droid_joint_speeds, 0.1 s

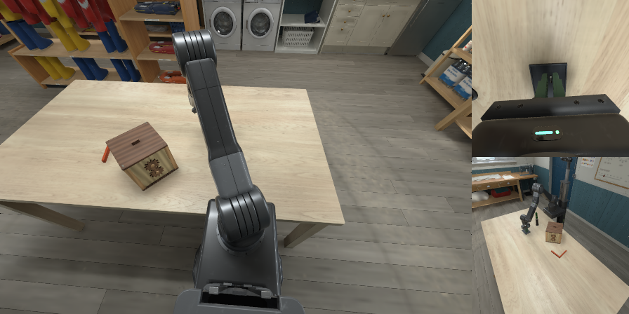R joints -24 62 72 0 46 103, 619 177 26, 0 0 -100, 98 20 0, 9. Torso joints 470. Base. Camera -94 6 743, 59 4 -81, 7 -100 0

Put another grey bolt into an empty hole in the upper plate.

[0.00, 0.03, 0.02, 0.00, -0.05, 0.00, 0.91, 0.000, 0.000, 0.000, 0.00]
